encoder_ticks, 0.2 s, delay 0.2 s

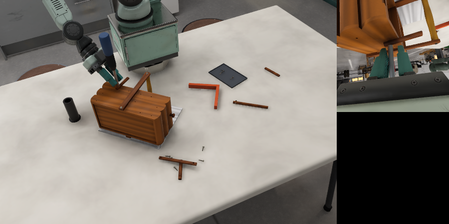R joints 108 56 58 138 10 12 -107, 298 -212 188, 60 41 -68, -56 83 1, 22. Camera 1240 -337 920, -67 22 -70, 39 92 -8
3275,2680,2704,3613,2162,2188,831,22

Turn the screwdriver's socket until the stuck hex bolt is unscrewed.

3273,2681,2702,3604,2161,2195,832,22
